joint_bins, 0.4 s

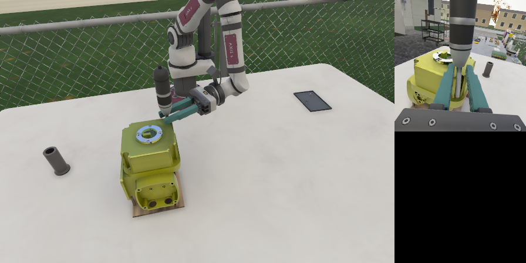R joints -21 43 122 -120 104 -51, 383 -114 207, 32 -94 -8, -95 -32 6, 22. Camera 866 -125 561, -74 15 -65, 22 97 -4

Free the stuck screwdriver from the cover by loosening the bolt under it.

134 147 73 157 161 79 69
